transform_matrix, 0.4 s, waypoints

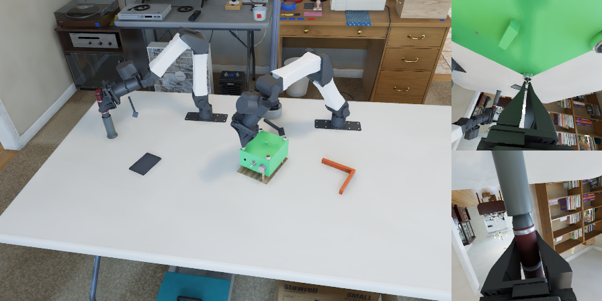R 252 -704 151, 41 -87 -26, 90 43 0, 33. L 394 -70 129, 2 -57 -82, 100 6 -2, 6. Camera 1448 96 979, -75 -17 -64, -18 98 -5
right matrix: -0.113 0.904 0.412 0.252 0.235 0.427 -0.873 -0.704 -0.965 -0.002 -0.260 0.151; gripper: 0.033
left matrix: -0.058 0.998 0.018 0.394 0.819 0.058 -0.571 -0.070 -0.571 -0.018 -0.821 0.129; gripper: 0.006

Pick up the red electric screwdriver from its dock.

right matrix: -0.107 0.903 0.416 0.252 0.231 0.430 -0.873 -0.704 -0.967 0.003 -0.254 0.151; gripper: 0.023
left matrix: -0.049 0.999 0.021 0.394 0.817 0.052 -0.574 -0.070 -0.574 -0.011 -0.819 0.126; gripper: 0.004
